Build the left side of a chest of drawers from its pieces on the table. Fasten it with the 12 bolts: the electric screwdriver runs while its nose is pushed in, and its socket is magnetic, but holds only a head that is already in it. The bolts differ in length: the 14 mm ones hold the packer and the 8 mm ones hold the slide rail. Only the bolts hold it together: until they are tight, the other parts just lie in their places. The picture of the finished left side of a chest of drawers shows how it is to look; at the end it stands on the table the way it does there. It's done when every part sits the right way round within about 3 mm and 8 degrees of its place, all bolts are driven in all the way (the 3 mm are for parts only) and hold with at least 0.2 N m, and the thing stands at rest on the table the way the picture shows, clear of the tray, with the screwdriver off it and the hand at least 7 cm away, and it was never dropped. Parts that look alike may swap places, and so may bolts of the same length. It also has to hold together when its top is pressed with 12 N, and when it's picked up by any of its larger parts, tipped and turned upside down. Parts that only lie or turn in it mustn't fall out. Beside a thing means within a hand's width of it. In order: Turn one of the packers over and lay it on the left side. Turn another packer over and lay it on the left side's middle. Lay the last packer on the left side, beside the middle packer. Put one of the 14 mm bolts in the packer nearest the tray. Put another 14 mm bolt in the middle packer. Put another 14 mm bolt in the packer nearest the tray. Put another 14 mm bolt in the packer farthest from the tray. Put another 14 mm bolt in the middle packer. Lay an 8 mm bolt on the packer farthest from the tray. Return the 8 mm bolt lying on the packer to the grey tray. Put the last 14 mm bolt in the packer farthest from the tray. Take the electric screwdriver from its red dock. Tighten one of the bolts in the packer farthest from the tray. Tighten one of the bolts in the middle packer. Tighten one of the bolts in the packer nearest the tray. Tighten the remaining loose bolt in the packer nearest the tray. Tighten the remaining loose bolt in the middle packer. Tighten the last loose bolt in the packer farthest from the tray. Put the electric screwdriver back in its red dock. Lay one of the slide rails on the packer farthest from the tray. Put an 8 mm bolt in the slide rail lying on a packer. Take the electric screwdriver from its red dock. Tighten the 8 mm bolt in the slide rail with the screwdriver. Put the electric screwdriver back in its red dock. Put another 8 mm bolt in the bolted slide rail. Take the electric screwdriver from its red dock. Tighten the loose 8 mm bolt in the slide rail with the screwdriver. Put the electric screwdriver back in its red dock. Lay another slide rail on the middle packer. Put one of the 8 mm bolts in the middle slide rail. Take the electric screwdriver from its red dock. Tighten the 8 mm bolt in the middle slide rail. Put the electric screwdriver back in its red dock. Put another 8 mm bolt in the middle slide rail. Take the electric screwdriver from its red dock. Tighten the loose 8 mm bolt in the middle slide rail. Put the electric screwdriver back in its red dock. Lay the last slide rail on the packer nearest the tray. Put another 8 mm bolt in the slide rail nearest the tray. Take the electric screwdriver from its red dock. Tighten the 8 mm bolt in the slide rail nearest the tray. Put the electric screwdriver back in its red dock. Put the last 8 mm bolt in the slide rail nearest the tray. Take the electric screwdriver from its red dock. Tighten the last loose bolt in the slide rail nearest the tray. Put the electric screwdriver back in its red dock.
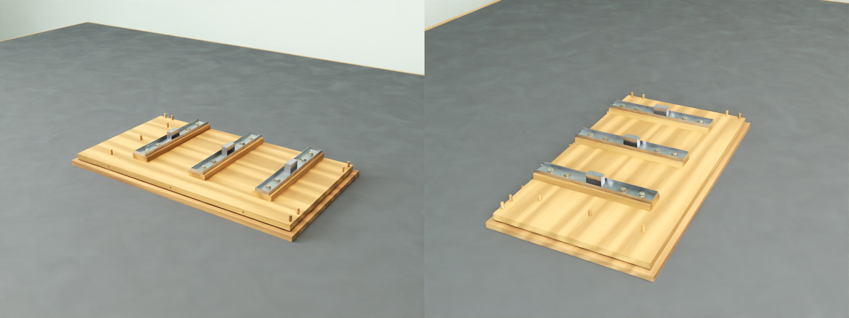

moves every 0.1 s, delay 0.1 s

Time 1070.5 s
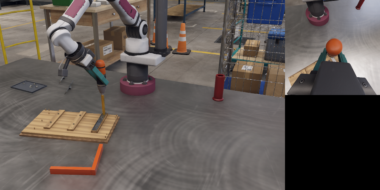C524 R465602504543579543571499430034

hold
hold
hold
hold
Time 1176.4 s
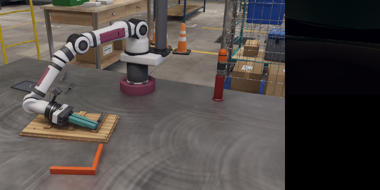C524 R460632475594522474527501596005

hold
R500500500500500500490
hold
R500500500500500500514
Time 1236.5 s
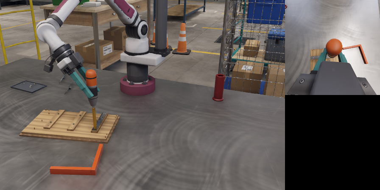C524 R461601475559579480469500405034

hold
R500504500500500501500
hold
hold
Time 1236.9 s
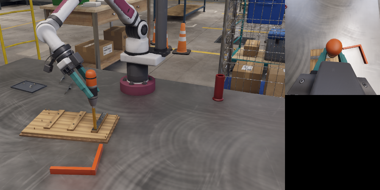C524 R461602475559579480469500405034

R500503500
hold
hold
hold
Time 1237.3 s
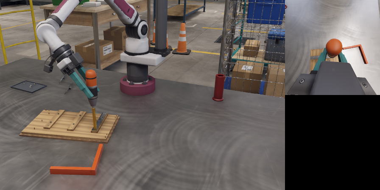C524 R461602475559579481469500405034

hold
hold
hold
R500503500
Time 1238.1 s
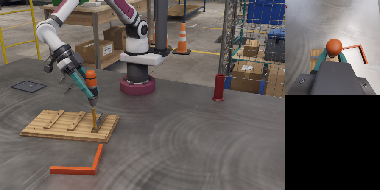C524 R461602475559579481469500405034

hold
hold
hold
hold
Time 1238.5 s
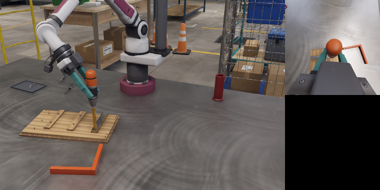C524 R461602475559579481469500405034

hold
hold
hold
hold
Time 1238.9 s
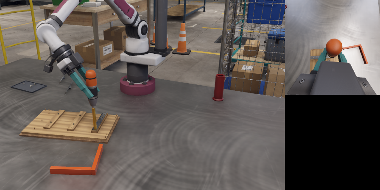C524 R461602475559579481469500405034

hold
hold
hold
hold
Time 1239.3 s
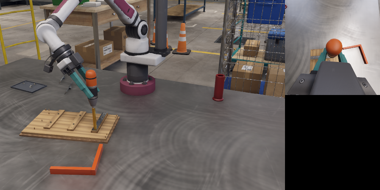C524 R461602475559579481469500405034

hold
hold
hold
hold
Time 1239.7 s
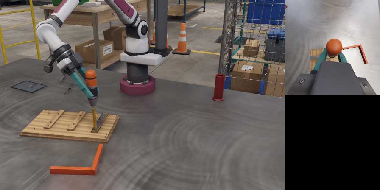C524 R461602475559579481469500405034

hold
hold
hold
hold
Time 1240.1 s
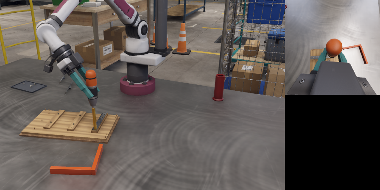C524 R461602475559579481469500405034

hold
hold
hold
hold
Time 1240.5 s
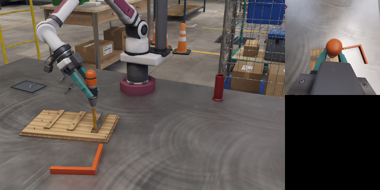C524 R461602475559579481469500405034

hold
hold
hold
hold
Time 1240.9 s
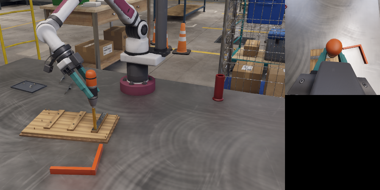C524 R461602475559579481469500405034

hold
hold
hold
hold
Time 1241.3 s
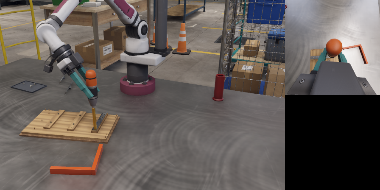C524 R461602475559579481469500405034

hold
hold
hold
hold
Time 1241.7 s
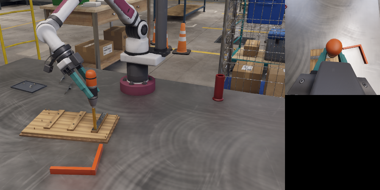C524 R461602475559579481469500405034

hold
hold
hold
hold
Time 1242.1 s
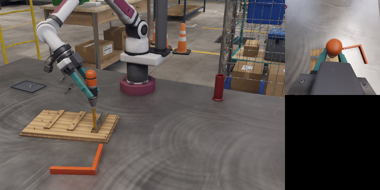C524 R461602475559579481469500405034

hold
hold
hold
hold
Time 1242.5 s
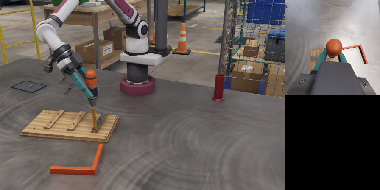C524 R461602475559579481469500405034

hold
hold
hold
hold
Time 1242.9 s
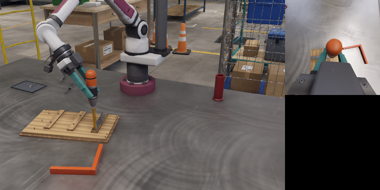C524 R461602475559579481469500405034

hold
hold
hold
hold
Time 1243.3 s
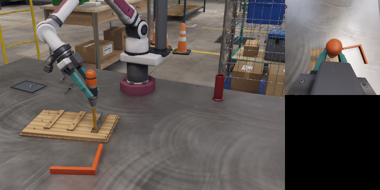C524 R461602475559579481469500405034

hold
hold
hold
hold
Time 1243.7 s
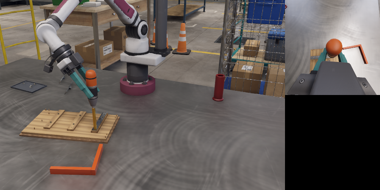C524 R461602475559579481469500405034

hold
hold
hold
hold
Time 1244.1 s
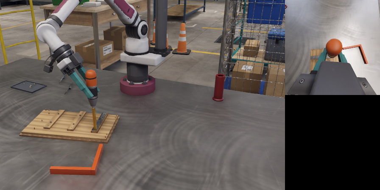C524 R461602475559579481469500405034

hold
hold
hold
hold
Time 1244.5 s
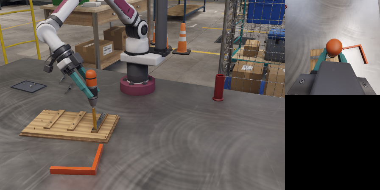C524 R461602475559579481469500405034

hold
hold
hold
hold
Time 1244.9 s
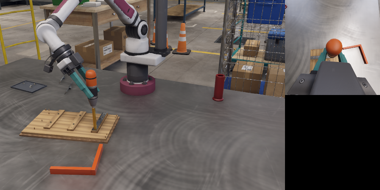C524 R461602475559579481469500405034

hold
hold
hold
hold
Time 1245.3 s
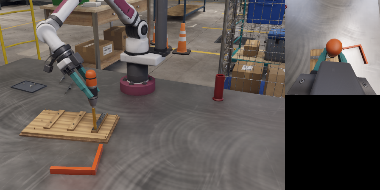C524 R461602475559579481469500405034

hold
hold
R502501500499500502500
R504500501499500503500
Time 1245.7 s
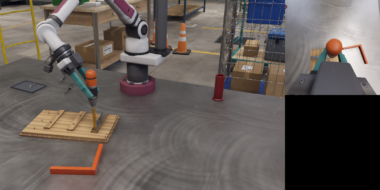C524 R462601475558579480469499405034

R506500502498500505500
R508502505497500506500
R510503506496500508500
R511503507496499509500
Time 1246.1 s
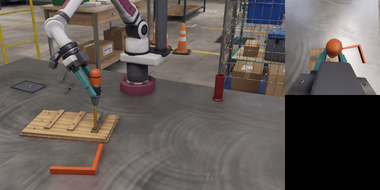C524 R465602476550583476468491406034

R511503506496499509500
R510504505496499509500
R510505505497499509500
R510505504496499508500
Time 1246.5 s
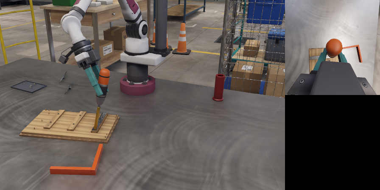C524 R469603479538588470471481406034

R509505504496500508500
R508504503497500506500
R507504502498499505500
R505503502498499503500
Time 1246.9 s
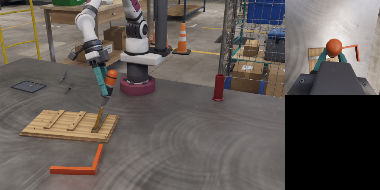C524 R473604480527590466474473408034

R502501501
R501500500
R501499500
R501497500500500500500
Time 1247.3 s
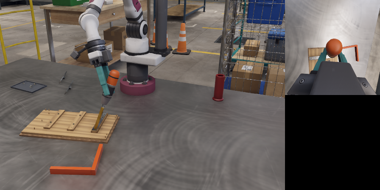C524 R473604481527590465474472408034

R500495500
R500490500
R499482500
R503475501500499500500
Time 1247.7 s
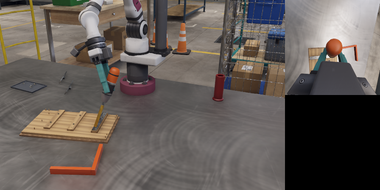C524 R473598481527590465474472408034

R511469505502496500500
R520468511503494500500
R531471516504492500500
R539474521504490500500
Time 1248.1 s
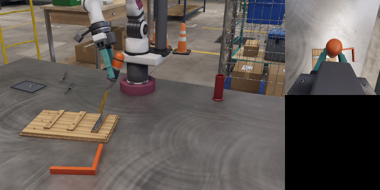C524 R482587485528591471481475405034

R543479525505489500500
R544483527505488499500
R544487526506487498500
R544489526506487498500
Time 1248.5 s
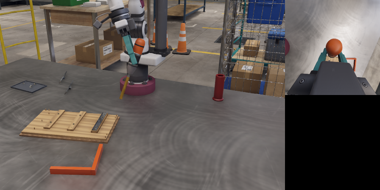C524 R500579496532593482498482402034

R544489528506486498500
R544489530506486498500
R544489530506486497500
R546490529506485496500
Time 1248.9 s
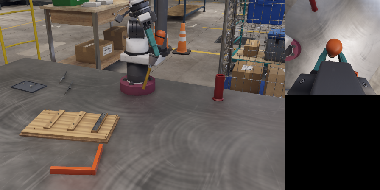C524 R519575508535593497517490402034

R548489527506485496500
R548489526506485496500
R547489527506486495500
R545490528506486494500
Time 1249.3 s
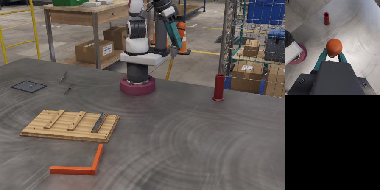C524 R539571520538592512538497407034

R544491528506486494500
R544491527506487494500
R545490527505487494500
R546489528505488494500
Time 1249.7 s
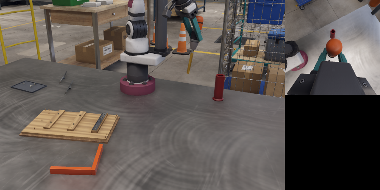C524 R558567532540587527555500417034

R546491526505489494500
R546494525505489493500
R545499527505490493500
R540505525504492494500
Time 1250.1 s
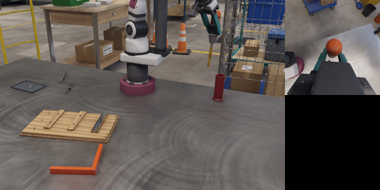C524 R577565543541582540568501427034

R529514519503494495500
R517519512502496496500
R507518505501498498500
R501513501500499499500
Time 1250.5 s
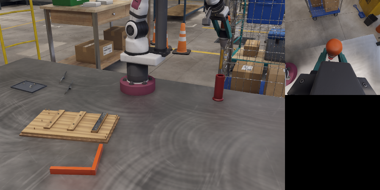C524 R586572549542579545573500432034

R500508500
R500505500
hold
R500500500
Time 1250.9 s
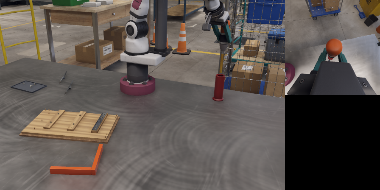C524 R586575549542579545573499432034

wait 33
R500500500
R500502501
R500504501
R500505500
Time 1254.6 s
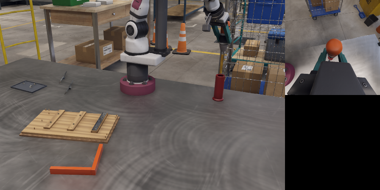C524 R586576549542579545573499432034

R500507500
R500509500
R500513501
R500519501
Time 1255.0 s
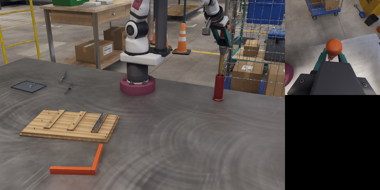C524 R586582549542579545573499432034

R500524500
R500528499
R500529499
R499527499
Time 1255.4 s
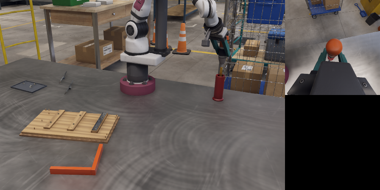C524 R586593549542579545573500432034

R499523499
R499519499
R499515500
R499511500
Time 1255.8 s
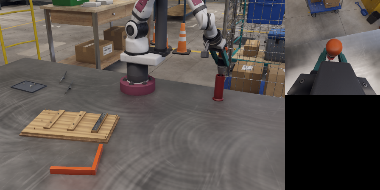C524 R586602549542579545573499432034

R500508500
R500505499
R499503500
hold
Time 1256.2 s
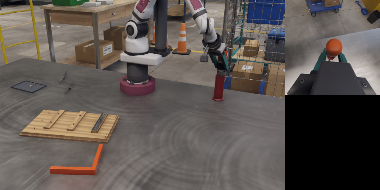C524 R586605549542579545573499432034

R500501500
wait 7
R500502500500500500516
hold
hold
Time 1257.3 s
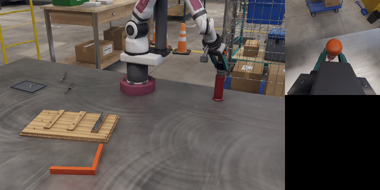C524 R586605549542579545573499432045

R500500500
hold
hold
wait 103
R499498499
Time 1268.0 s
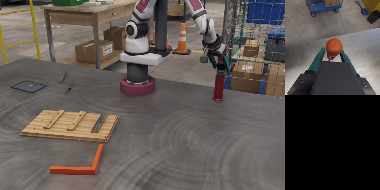C524 R586605549542579545573499432050

R497495498
R495490494
R492485490
R490480488
